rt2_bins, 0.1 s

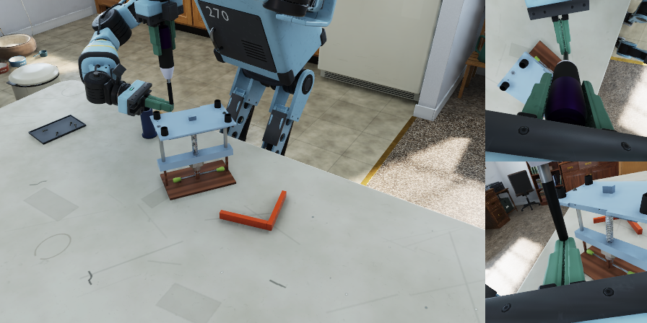R 480 111 168, -42 89 -15, 90 43 0, 1. L 477 119 337, -1 0 -100, -100 -6 1, 37. Base. Camera 1160 980 762, -61 -54 -58, -66 75 -1

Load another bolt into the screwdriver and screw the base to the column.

0 128 128 128 128 128 128 221 128 128 128 128 128 128 253 128 128 128
